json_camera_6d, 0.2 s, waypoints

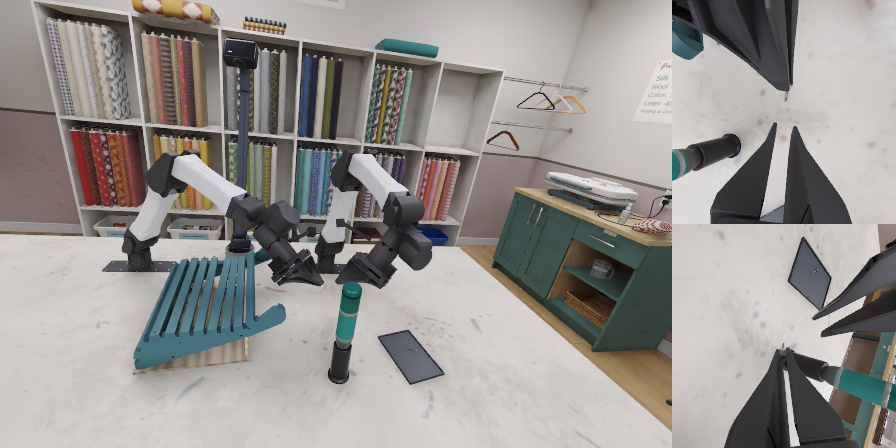R -43 147 773, 63 78 -1, 67 -55 -50, 6. L 11 140 762, -60 79 16, 34 7 94, 14. Camera 556, 11 -92 -37
{"right": {"position": [-0.043, 0.147, 0.773], "rotation": [0.400, -0.305, 0.864, 0.669, -0.547, -0.503], "gripper": 0.006}, "left": {"position": [0.011, 0.140, 0.762], "rotation": [-0.727, -0.613, 0.308, 0.338, 0.070, 0.938], "gripper": 0.014}}

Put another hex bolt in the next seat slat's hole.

{"right": {"position": [-0.066, 0.131, 0.768], "rotation": [0.365, -0.289, 0.885, 0.721, -0.513, -0.465], "gripper": 0.000}, "left": {"position": [0.018, 0.146, 0.770], "rotation": [-0.692, -0.600, 0.402, 0.430, 0.106, 0.897], "gripper": 0.015}}
